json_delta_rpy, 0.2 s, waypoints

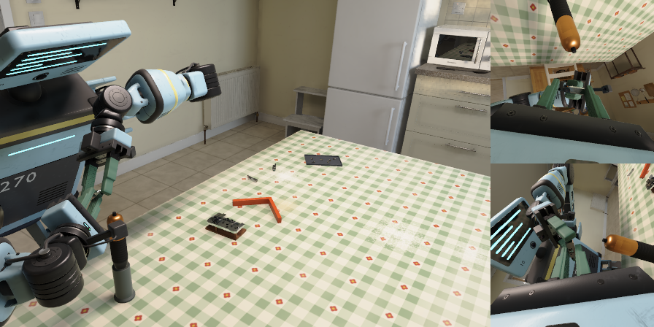R 483 -77 1040, -64 76 6, 33 35 -88, 13. L 473 -59 1044, 47 -62 -62, 87 22 44, 49. Base. Camera 1113 -455 1429, -52 74 -41, 81 59 3

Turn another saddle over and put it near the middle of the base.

{"right": {"rotation": {"roll": -0.2, "pitch": 0.4, "yaw": 0.0}, "grip": 0.27}, "left": {"position": {"x": -0.6, "y": -0.3, "z": -0.2}, "rotation": {"roll": 0.0, "pitch": 0.1, "yaw": -0.1}, "grip": 0.39}}
